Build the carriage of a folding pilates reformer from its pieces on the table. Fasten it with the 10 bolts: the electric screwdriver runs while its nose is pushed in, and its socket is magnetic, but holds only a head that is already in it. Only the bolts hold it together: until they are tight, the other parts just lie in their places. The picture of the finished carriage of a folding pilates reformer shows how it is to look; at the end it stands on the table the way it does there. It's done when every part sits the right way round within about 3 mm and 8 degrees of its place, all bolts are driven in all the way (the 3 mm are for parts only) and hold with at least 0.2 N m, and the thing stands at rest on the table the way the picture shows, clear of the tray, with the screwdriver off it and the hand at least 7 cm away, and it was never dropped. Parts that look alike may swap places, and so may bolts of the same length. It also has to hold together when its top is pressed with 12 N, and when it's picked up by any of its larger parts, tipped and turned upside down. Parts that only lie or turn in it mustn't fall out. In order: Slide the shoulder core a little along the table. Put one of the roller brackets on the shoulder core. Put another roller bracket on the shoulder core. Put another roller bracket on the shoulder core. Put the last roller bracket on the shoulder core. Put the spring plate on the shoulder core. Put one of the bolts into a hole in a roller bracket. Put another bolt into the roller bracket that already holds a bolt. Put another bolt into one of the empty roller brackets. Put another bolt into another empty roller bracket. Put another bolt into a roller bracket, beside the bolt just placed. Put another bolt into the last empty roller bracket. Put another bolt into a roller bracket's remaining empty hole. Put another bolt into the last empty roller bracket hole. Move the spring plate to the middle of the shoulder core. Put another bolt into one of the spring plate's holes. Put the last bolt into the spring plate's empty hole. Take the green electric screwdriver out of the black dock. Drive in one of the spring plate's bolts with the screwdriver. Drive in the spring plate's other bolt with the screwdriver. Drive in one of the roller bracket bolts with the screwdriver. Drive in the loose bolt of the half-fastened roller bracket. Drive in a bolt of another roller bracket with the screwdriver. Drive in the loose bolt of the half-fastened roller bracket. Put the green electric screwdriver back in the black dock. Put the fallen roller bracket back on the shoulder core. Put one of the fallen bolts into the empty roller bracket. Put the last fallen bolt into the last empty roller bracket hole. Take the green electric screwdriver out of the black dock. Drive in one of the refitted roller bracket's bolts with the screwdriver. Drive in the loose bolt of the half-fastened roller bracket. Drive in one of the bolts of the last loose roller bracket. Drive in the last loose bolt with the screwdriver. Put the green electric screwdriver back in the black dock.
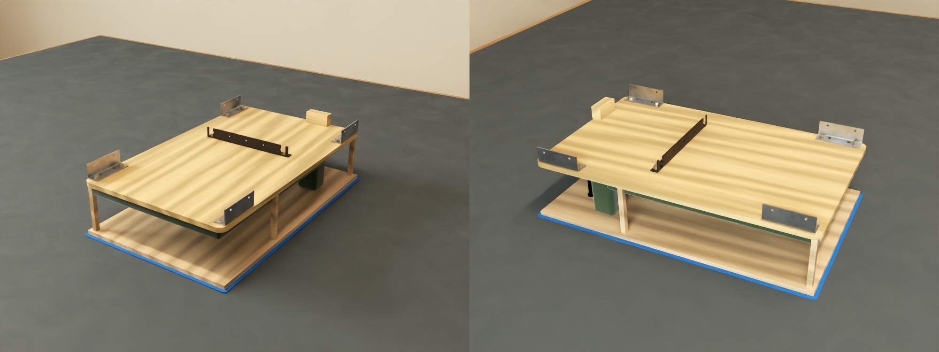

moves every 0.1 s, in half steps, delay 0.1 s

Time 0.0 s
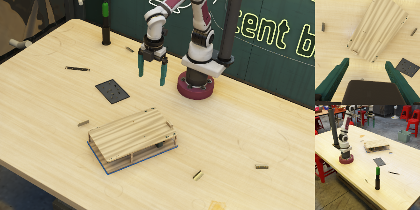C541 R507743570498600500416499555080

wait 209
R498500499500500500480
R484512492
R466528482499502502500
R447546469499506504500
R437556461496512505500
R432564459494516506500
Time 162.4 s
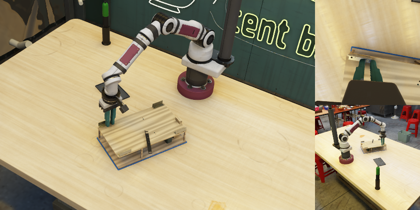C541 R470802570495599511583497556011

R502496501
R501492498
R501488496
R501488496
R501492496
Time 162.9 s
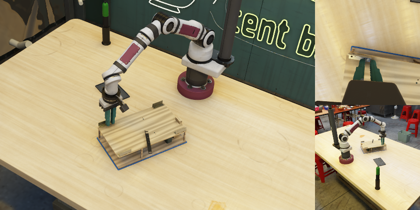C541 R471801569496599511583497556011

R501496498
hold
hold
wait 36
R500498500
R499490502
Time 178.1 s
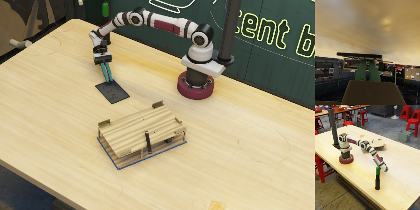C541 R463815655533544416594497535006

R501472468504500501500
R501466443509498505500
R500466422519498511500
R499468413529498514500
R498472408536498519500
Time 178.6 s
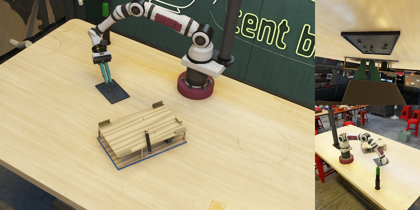C541 R463807642531554421593499536006

R499474406539496522500
R501476407541496523500
R501476407543496522500
R501476407541496521500
R499478406541496521500
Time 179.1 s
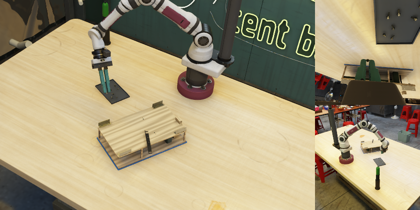C541 R463801617520583448592503539006

R498480408541496521500
R498482408541496521500
R499484406540496520500
R500486404540494520500
R500488404540494518500
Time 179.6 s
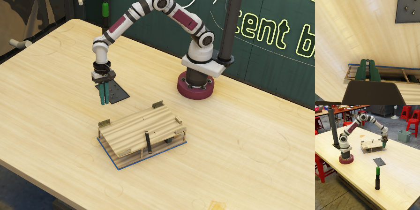C541 R463797592504599484590503544006

R500488404538496518500
R500492404531498515500
R498496408521498512500
R497510431511498506500
R497522461503498503500
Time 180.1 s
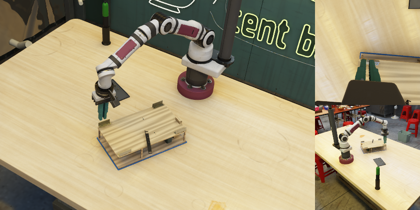C541 R463795568492599513588501548006

R497524484
R497518497
R497512501
R499510502
R499508502
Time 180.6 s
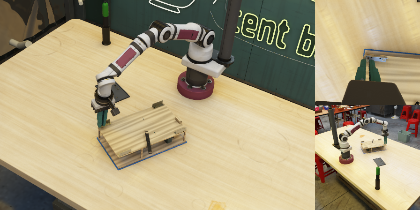C541 R462799564491599513587502549006

R499506502
R500504500
R500504500
hold
hold
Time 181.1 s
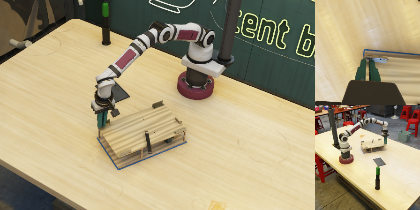C541 R462801565491599513587502548006

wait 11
R500500500501506498500
R500502500502510494500
R500504500501508496500
R500506500
R500504500
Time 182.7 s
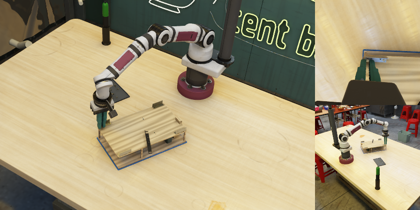C541 R462801564494599514590499544006

R500506500
R500506500
R500506500
hold
hold
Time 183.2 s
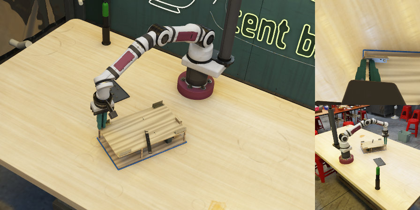C541 R462802564493599514590500544006

hold
hold
hold
hold
hold
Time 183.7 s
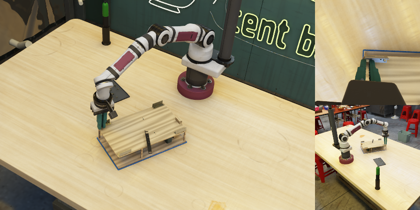C541 R462802564493599514590500544006

hold
hold
R500504500
R500500500499502502500
hold
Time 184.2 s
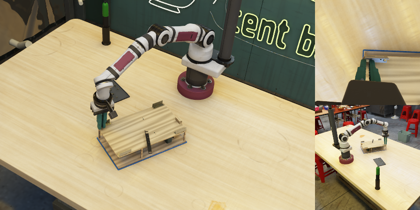C541 R462802564493599514590500544006

hold
R500502500
R500504500
hold
hold
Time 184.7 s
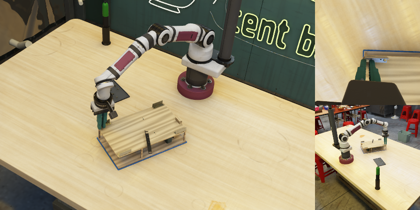C541 R462802564493599514590501543006

hold
hold
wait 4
R499504502500500500514
R499504502500500500505
hold
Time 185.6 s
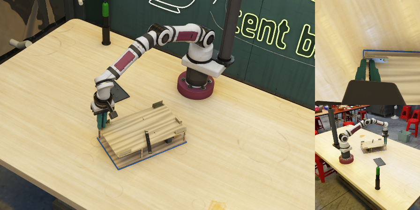C541 R462802564493599514590501543006

hold
R500502500
hold
R501498498
R501494498
R501490496
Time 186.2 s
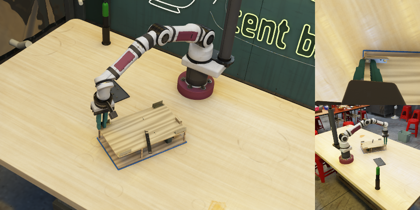C541 R462802565493599514590500543011

R501490496
R501490496
R501492496
hold
hold
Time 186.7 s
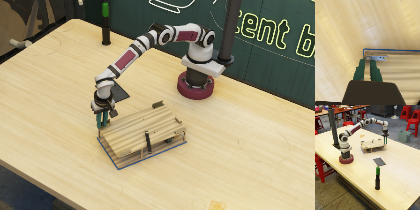C541 R462800564492599514590501543011

hold
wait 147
R500494500
R502484501500498500500
R501472509504488499500
R504460525511470498500
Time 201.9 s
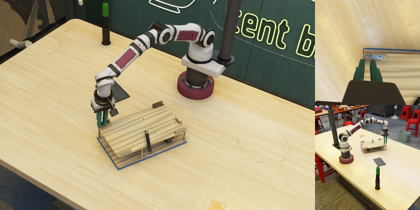C541 R463798564492599514590501544011

R506458544520454497500
R505470563529444495500
R504486580534442493500
R502498592539444491500
R500506596542444489500
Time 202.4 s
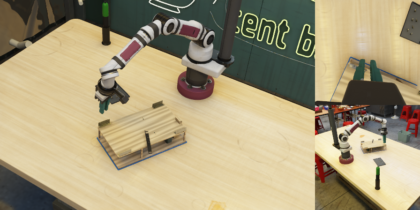C541 R464791579487594530562484577011

R500512597543446486500
R498514595544446484500
R497516592543448481500
R497514588541448479500
R499514582540448476500
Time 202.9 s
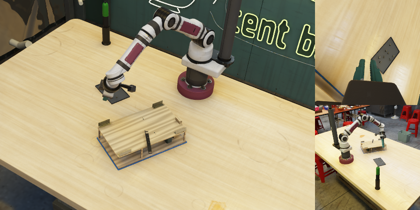C541 R463794604478581554517449584011

R499514576541450474500
R498516571540450472500
R498516567538450469500
R498516561538450469500
R497516556537450468500
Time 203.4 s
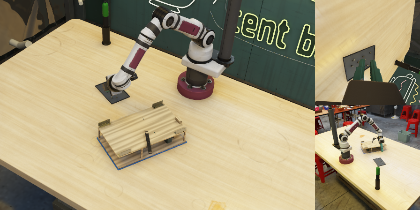C541 R462797622468567567467426558011

R497516552535452466500
R497516545536452464500
R496516541536452464500
R494514536536454464500
R491512533536454464500
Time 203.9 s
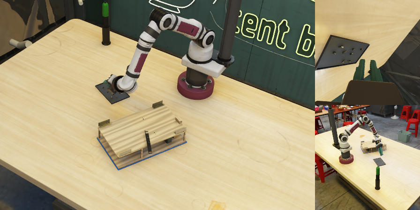C541 R460801634457557571428432511011

R487514530536454464500
R482514526538456465500
R481512523539458467500
R483514524540458465500
R484520526539458467500
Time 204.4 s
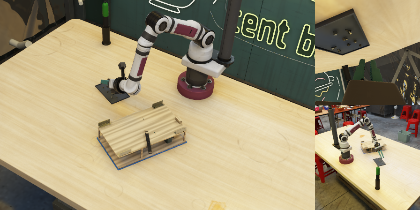C541 R455804640446548569416463460011

R490528528538460469500
R493532525531468473500
R497534516519480483500
R499530508509490493500
R501522503
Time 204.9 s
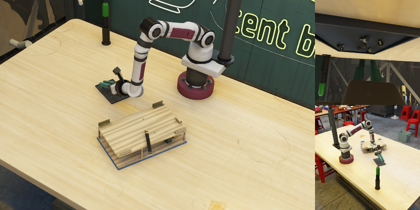C541 R453813645438543565426496433011

R500512500
hold
hold
hold
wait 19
R500502500500502500500
